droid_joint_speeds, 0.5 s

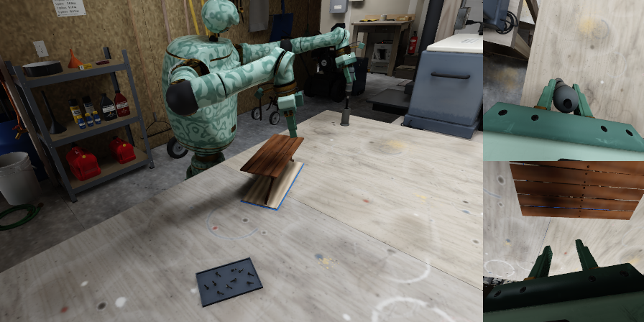R joints 109 69 -86 114 126 -109 73, 486 -329 241, 20 4 -98, -14 99 2, 46. L joints 100 49 -76 70 116 -93 20, 665 350 241, 35 -19 -91, -47 -88 1, 31. Torso joints 257. Base. Camera 607 -1167 601, -30 82 -48, 95 31 -6

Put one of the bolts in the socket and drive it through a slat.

[-0.27, -0.10, -0.04, -0.43, -0.20, 0.18, -0.31, 0.23, 0.29, -0.15, -0.06, 0.07, 0.21, -0.26, 0.32, 1.00, 0.000, 0.000, 0.000, 0.000]
